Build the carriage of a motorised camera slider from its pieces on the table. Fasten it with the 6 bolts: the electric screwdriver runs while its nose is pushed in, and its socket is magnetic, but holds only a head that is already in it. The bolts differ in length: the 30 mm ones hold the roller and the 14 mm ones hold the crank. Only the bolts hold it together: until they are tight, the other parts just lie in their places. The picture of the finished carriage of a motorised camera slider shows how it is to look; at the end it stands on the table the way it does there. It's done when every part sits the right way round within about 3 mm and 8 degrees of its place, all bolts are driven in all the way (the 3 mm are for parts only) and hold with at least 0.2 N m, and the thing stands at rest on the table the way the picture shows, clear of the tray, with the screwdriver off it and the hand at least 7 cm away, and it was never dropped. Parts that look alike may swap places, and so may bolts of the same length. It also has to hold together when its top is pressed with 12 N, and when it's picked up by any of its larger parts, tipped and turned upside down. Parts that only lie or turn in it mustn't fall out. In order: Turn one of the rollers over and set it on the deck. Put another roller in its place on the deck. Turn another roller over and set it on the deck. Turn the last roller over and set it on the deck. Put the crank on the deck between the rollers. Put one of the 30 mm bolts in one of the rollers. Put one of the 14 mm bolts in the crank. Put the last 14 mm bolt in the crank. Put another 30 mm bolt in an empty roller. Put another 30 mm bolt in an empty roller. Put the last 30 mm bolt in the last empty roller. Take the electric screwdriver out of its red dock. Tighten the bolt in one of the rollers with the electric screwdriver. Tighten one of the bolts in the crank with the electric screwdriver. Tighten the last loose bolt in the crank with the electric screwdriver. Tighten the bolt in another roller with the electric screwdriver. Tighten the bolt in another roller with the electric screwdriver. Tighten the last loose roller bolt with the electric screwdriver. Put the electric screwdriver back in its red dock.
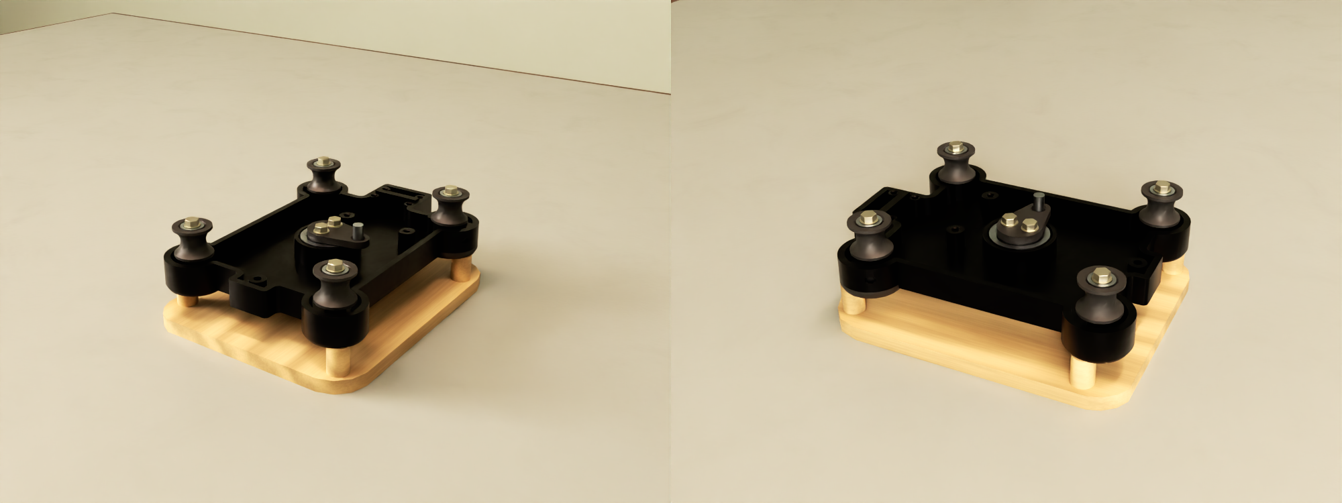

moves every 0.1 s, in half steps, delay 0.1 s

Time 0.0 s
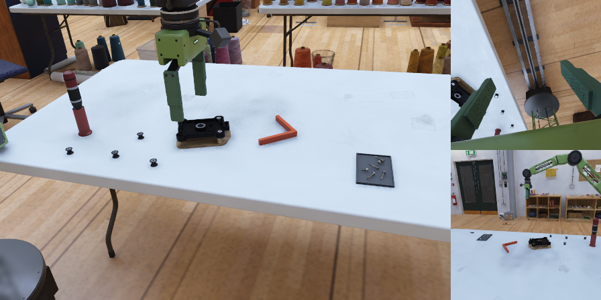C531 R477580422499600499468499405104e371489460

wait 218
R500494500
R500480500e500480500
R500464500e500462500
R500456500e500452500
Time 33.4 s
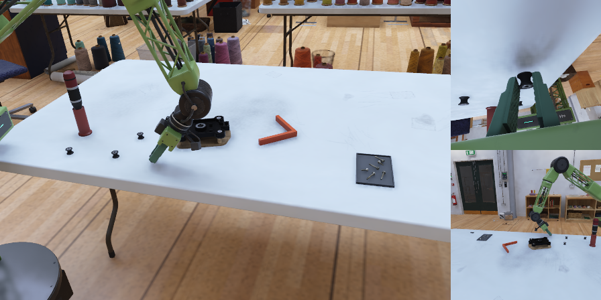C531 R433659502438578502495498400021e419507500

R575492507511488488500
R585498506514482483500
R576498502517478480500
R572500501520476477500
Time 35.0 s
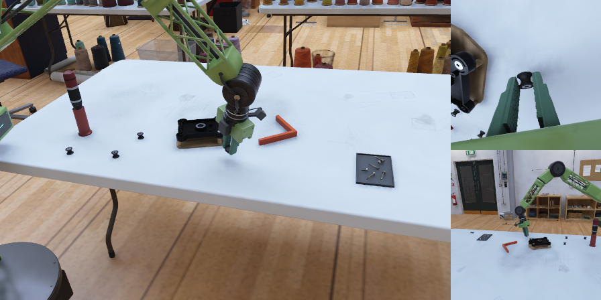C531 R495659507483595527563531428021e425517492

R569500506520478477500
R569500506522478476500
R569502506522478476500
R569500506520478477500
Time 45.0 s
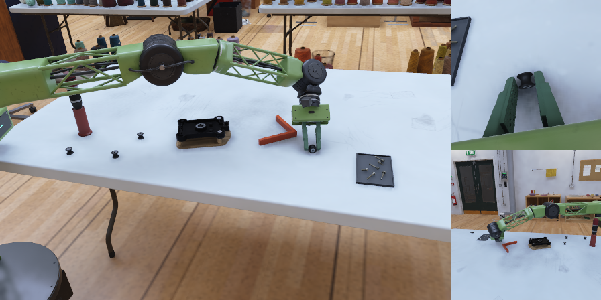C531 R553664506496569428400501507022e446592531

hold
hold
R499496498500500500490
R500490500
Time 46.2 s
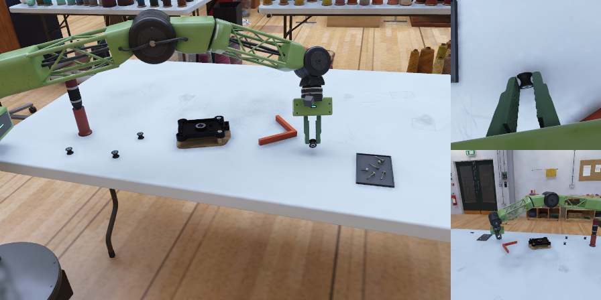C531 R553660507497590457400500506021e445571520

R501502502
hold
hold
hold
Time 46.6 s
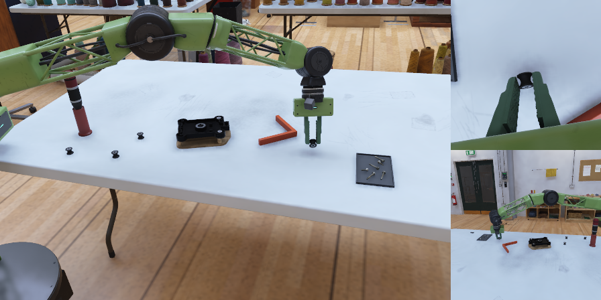C531 R553659507498593463400500507021e444569518

hold
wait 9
R494488502
R487472506
R469456513502502499500
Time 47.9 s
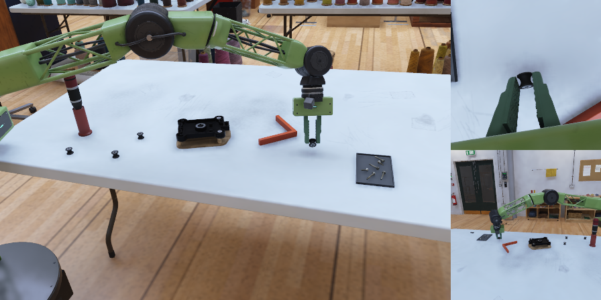C531 R552657508498593463400500506021e444565518

R455452518502502496500
R447448522502504490500
R446450526506506482500
R444456530509506479500
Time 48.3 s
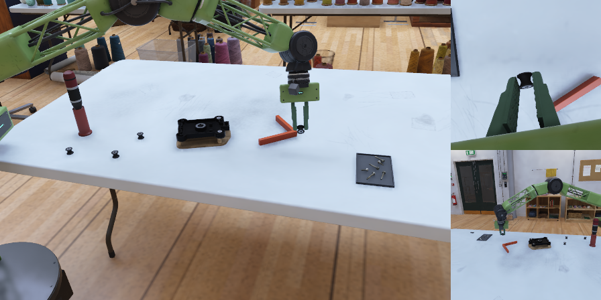C531 R543648512502593464401506509021e438546519

R435458532512508477500
R428464533515510474500
R421468534519510473500
R417478538523510475500
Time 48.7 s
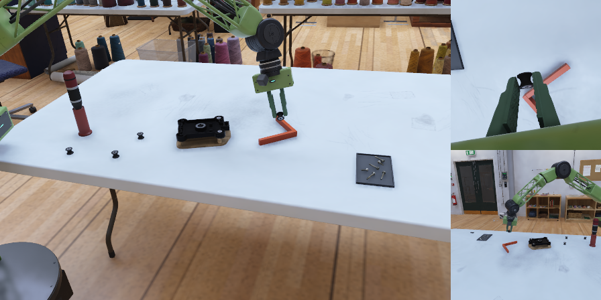C531 R529640519519594472404524516021e424518521

R414490538524510476500
R415496539528510478500
R419498538530512479500
R422500536530512482500
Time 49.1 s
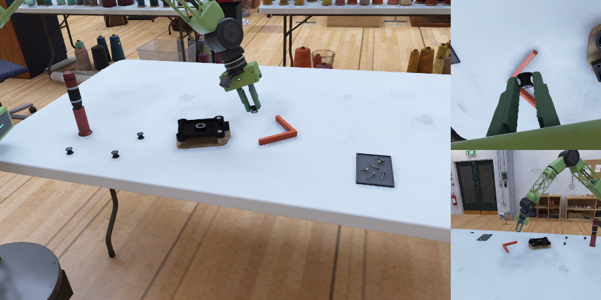C531 R508637529536593491413537531021e408494521

R424500537532512485500
R424500534534510487500
R425502533532510488500
R425504533533512490500
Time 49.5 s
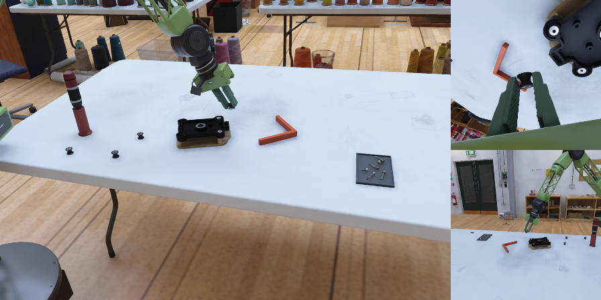C531 R492637536546588509420537547021e399485519

R425508536536512493500
R427510537536510495500
R431510536536510495500
R432512535536510498500
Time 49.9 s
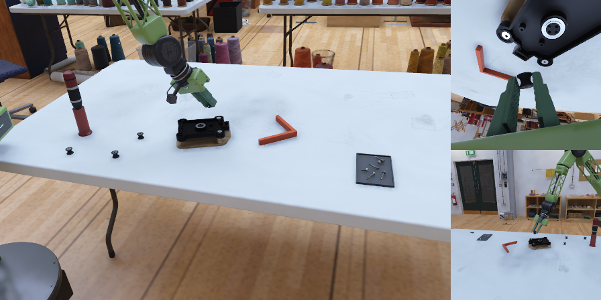C531 R478638543551582525426528561021e397482519

R435514532535510501500
R437516531537510503500
R435526532534510505500
R433538532526506509500
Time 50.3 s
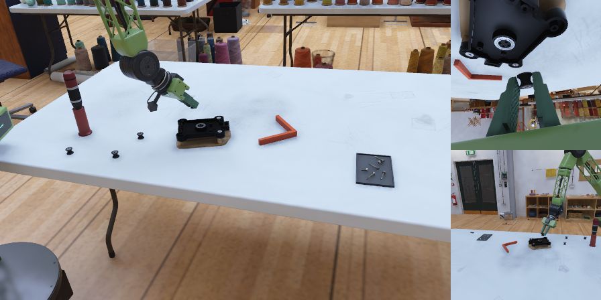C531 R461641551554573542432507573021e398484519

R444544527516502510500
R469542513508500506500
R490530506
R498514501500500503500
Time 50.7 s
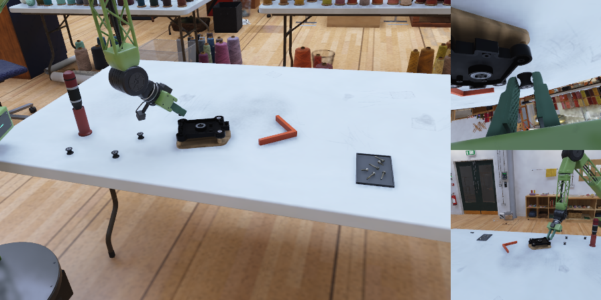C531 R453649555551572547433499574021e403489521

hold
R500498500
hold
hold
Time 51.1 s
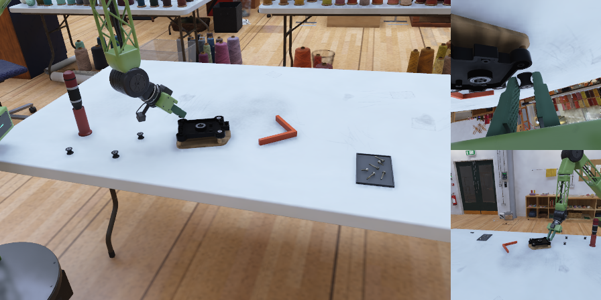C531 R453650555550572547433498574021e404490522

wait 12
R500502500
R500508497
R502516496
R502518496
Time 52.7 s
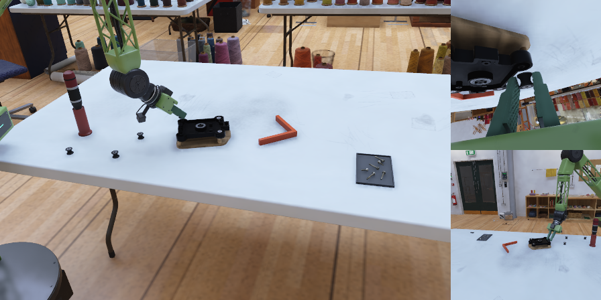C531 R453651555550572547433498574021e404491522

R500514497500500500514
R500508497500500500509
hold
R500502500
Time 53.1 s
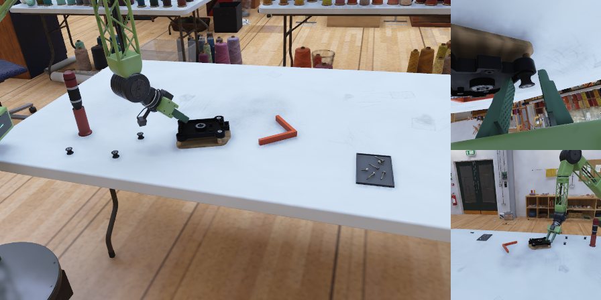C531 R454653554550572547433498574031e407493521

hold
hold
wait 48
R500496500
R500482500
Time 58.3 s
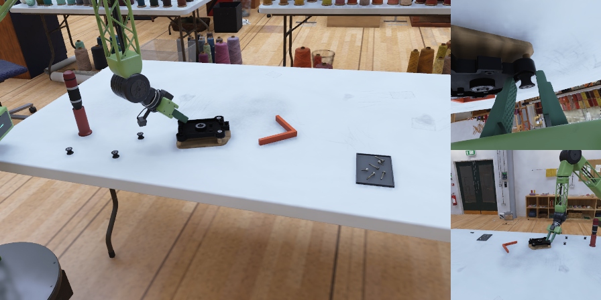C531 R454653554550572547433498574030e407493521

R493466498500498500504
R476450497498490501500
R457442493498482501500
R431452488496474501500
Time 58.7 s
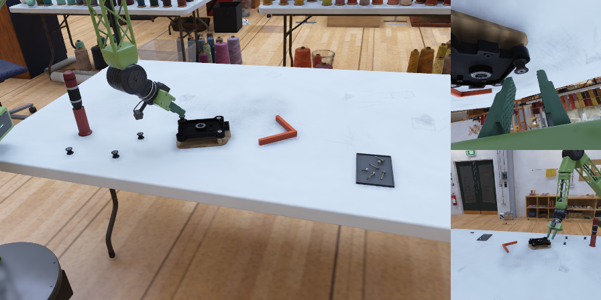C531 R450645554548573549430498571034e402487520

R416472486494468502500
R407492485494466505500
R408512482494466505500
R413536485495466504500
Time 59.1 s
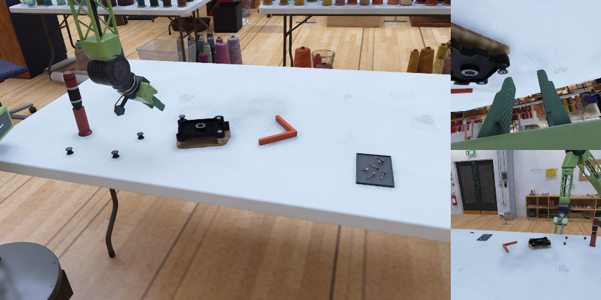C531 R432640550535576555416499553034e394478514

R424556489495466504500
R444568490495470504500
R462568493497478505500
R482556497498488504500
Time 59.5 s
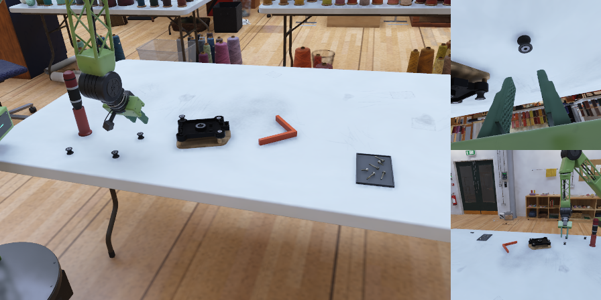C531 R418652548520578559406499533034e401485510

R494538500
R497518500
hold
R500500500
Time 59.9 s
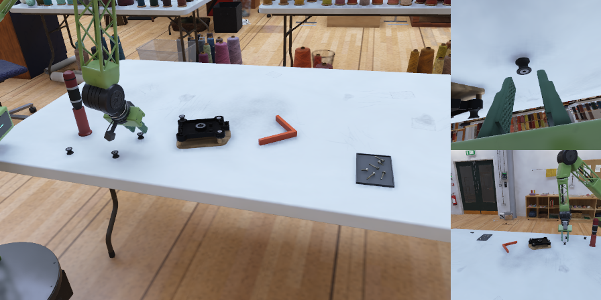C531 R416659547517579559405498530034e409494510

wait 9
R500502500500500500496
R499512498
R500520497
R502520499
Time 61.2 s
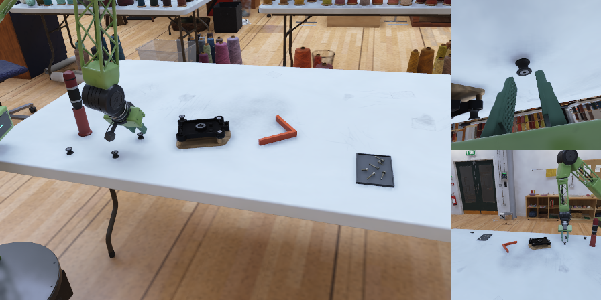C531 R416660547517579559405498530030e410496510

R500516500
R498516501
R500512500
R500506500
